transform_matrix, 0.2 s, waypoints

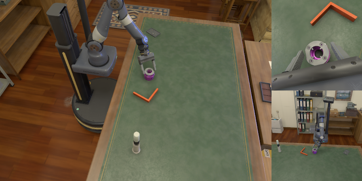R 464 -61 77, 36 -51 -78, -82 -57 0, 81. Base. Camera 552 -1080 1205, -11 58 -80, 98 19 0
matrix: 0.449 -0.818 0.358 0.464 -0.641 -0.575 -0.509 -0.061 0.622 -0.001 -0.783 0.077; gripper: 0.081
base: 0.000 0.000 0.000

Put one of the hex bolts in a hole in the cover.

matrix: 0.436 -0.823 0.364 0.465 -0.657 -0.567 -0.496 -0.039 0.615 -0.024 -0.788 0.094; gripper: 0.075
